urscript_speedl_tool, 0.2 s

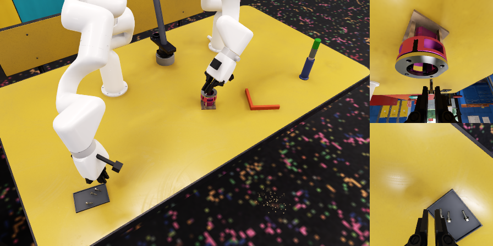R -276 835 543, 15 99 0, -31 5 -95, 10. L 105 795 965, -53 75 -39, 57 -2 -82, 11. Camera 1674, 0 73 69, 100 -1 0

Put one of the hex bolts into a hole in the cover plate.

speedl(in_tool([-0.040, 0.066, 0.078, -0.07, -0.02, -0.33]), a=5) # right
rq_move(226) # right
speedl(in_tool([0.000, 0.000, 0.000, 0.00, 0.00, 0.00]), a=5) # left
rq_move(255) # left
